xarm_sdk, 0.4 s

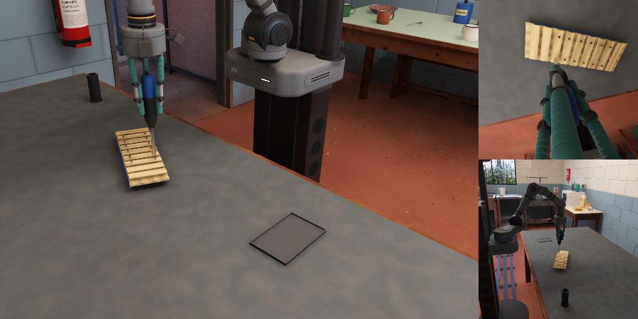R 509 33 182, 0 0 -100, 48 -88 0, 34. Base. Camera 1081 915 612, -62 -61 -49, -71 71 1
arm.set_servo_cartesian([508.8, 33.1, 182.0, -179.8, -0.2, 28.8])
arm.set_gripper_position(229)
base.move(0.0, 0.0, 0.0)

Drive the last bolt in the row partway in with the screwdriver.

arm.set_servo_cartesian([506.2, 34.5, 181.5, -179.9, -0.3, 38.6])
arm.set_gripper_position(135)
